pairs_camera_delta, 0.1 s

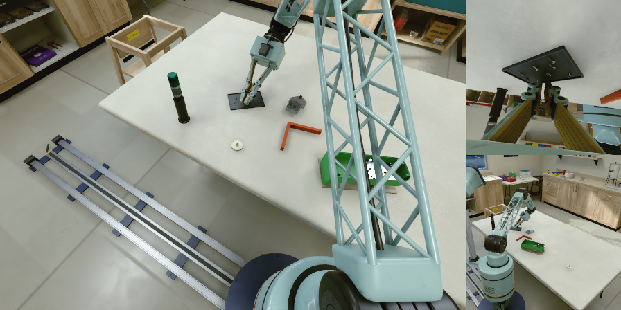R 55 -236 909, -43 90 10, 85 44 -29, 6. Base. Head 2 57. Camera 663, 0 -55 -84

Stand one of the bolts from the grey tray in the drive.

position x=+4 y=-13 z=-16 rotation rx=+0.5 ry=+2.8 rz=+0.6 grip=+1 | base forward=+0 left=+0 turn_left=+0.0
